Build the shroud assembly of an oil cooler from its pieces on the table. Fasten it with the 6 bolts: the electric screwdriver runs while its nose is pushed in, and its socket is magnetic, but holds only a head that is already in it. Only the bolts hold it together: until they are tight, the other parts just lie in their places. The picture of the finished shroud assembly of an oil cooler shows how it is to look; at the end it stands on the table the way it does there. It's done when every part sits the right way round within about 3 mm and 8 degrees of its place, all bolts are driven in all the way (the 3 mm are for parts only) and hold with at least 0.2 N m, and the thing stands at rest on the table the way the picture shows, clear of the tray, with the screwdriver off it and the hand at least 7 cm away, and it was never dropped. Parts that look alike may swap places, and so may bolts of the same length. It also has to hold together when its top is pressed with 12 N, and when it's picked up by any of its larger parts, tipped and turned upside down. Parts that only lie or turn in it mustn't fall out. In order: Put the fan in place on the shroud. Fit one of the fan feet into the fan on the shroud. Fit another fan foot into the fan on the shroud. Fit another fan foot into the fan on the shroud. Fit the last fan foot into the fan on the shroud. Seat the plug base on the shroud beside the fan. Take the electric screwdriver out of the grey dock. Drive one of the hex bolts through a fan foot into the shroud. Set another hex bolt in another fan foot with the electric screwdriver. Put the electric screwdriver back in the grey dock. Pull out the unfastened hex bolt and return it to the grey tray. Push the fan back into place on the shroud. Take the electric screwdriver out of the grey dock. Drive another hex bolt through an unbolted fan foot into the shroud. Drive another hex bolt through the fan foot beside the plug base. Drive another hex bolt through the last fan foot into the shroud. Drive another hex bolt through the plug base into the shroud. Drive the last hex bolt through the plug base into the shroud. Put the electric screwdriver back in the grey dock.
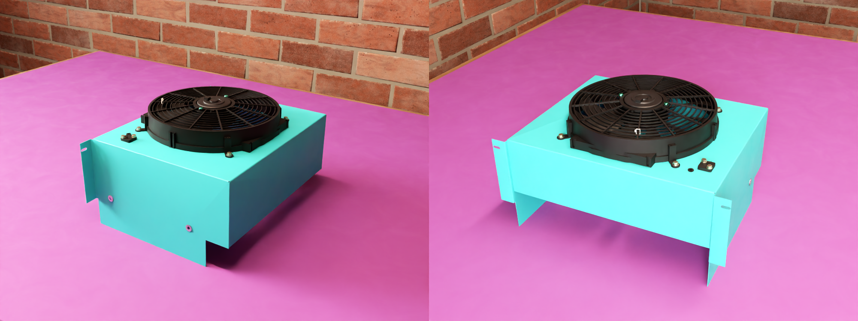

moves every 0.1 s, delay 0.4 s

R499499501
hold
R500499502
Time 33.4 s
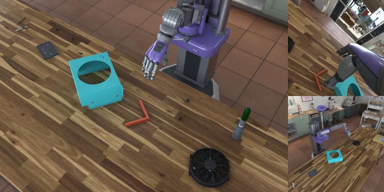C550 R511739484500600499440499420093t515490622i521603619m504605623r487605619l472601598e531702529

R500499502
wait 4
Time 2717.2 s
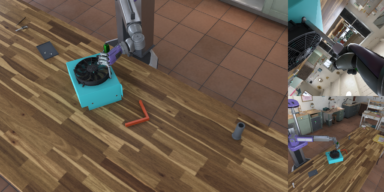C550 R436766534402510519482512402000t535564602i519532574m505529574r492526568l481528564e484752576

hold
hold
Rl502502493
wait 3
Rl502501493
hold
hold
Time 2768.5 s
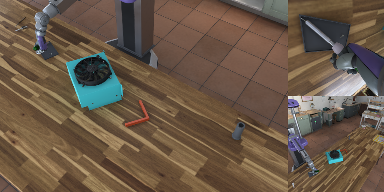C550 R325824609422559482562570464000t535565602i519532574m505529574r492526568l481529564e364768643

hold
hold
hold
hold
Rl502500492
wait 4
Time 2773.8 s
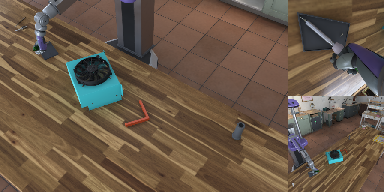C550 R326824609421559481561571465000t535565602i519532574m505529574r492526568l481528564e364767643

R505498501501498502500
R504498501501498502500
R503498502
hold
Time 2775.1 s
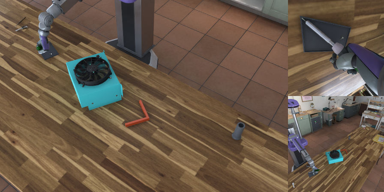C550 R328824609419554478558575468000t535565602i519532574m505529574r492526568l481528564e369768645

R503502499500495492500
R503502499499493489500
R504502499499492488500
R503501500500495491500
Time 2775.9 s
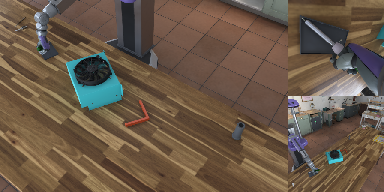C550 R331826608431566471572565474000t535564602i519532574m505529574r492526568l481528564e362768645

R498494504500506510500
R500496503499501503500
R503499501499496494500
R504500501500493488500
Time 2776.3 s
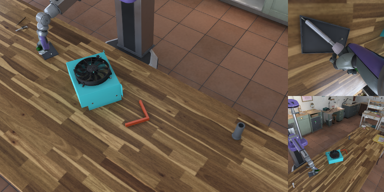C550 R329824609421556477561573469000t535564602i519532574m505529574r492526568l481528564e368768645

R504500501500492487500
R503498501
R499496503500501502500
R498495503500504506500
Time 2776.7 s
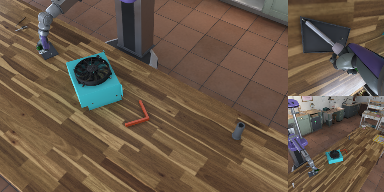C550 R329824609424560475565570470000t535564602i519532574m505529574r492526568l480528564e366767645

R499496502
hold
hold
hold
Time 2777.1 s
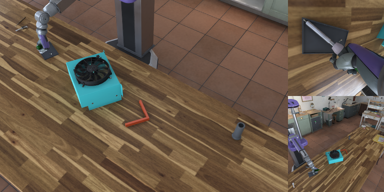C550 R330824610425561474566569471000t535564602i519532574m505529574r492526568l480528564e365767646

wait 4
R500498502500500500500
hold
R501499501
hold
hold
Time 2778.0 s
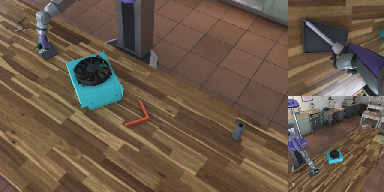C550 R329823610424560475565570471000t535564602i519532574m505529574r492526568l480528564e366766646

hold
hold
hold
hold
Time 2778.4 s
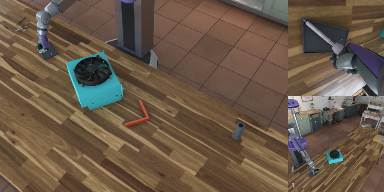C550 R330824610424560475565570471000t535564602i519532574m505529574r492526568l480528564e366767646

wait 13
R500498501
R500497501
hold
R500496500
R500495499
R500494499
R501493499
R501491499
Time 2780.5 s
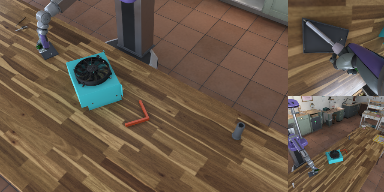C550 R329823610424560475565570470000t535564602i519532574m505529574r492526568l480528564e366766646

R501493499
R500496500
hold
hold
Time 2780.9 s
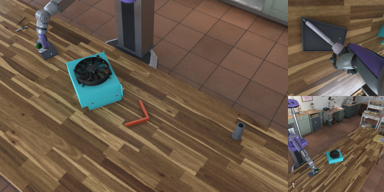C550 R330820609424560475565570471000t535564602i519532574m505529574r492526568l480528564e366764645

Rl502501493
hold
hold
hold
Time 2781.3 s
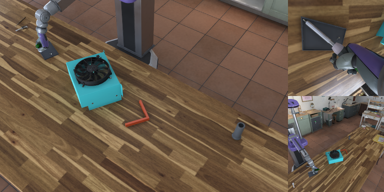C550 R329820609424560475565570471000t535564602i519532574m505529574r492526568l480528564e366764645

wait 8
Rl502500492
hold
hold
hold
hold
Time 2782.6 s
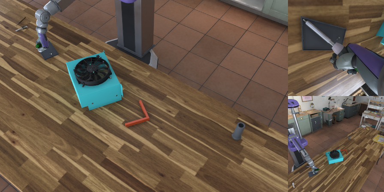C550 R329820609424560475565570471000t535564602i519532574m505529574r492526568l480529564e366764645

hold
hold
hold
hold
hold
Rl502501493
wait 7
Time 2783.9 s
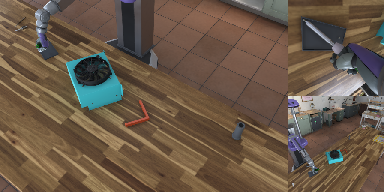C550 R329820609424560475565570471000t535564602i519532574m505529574r492526568l480528564e366764645

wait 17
Rl502501492
hold
hold
hold
hold
hold
hold
hold
hold
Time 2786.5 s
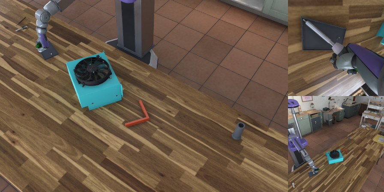C550 R329820609424560475565570471000t535564602i519532574m505529574r492526568l481528564e366764645

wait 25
Rl502501493
hold
hold
hold
hold
hold
hold
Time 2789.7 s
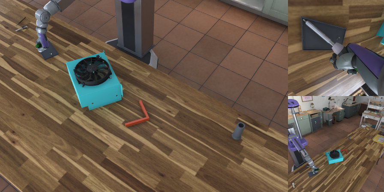C550 R329820609424560475565570471000t535564602i519532574m505529574r492526568l481528564e366764645

hold
R502496500499501500500
R507487498497504502500
R514477495495507505500l502501492
R523468491493510507500
R531464487492511507500
R537465485491510506500
R539467484490508505500
R540469484490507505500
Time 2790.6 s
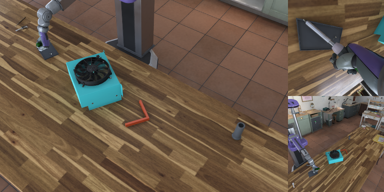C550 R333814607420555477559571463000t535564602i519532574m505529574r492526568l481528564e375759645

R541469483490506505500
R540471483490505504500
R541472482490505503500
R541472482490505503500
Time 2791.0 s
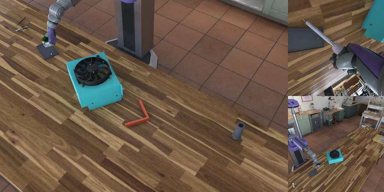C550 R348799600412545482547570446000t535564602i519532574m505529574r492526568l481529564e394751643

R542472482489505503500
R542473482489504503500
R542475482489503503500
R542475482489504503500
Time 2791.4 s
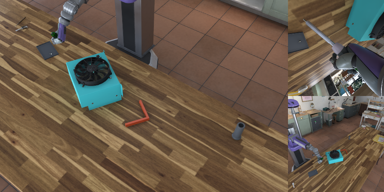C550 R365787592408537484537564433000t535564602i519532574m505529574r492526568l481529564e412746640

R543475482488504503500
R542475482487504503500
R542476482486504504500
R542477482485505504500
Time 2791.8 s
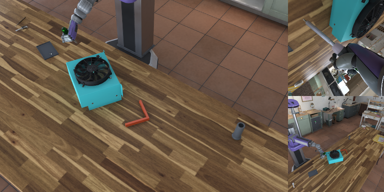C550 R383776584406530484530554421000t535564602i519532574m505529574r492526568l481529564e429742636

R540479483484506504500
R535484486483506505500
R527490489484506505500
R516496493487505503500
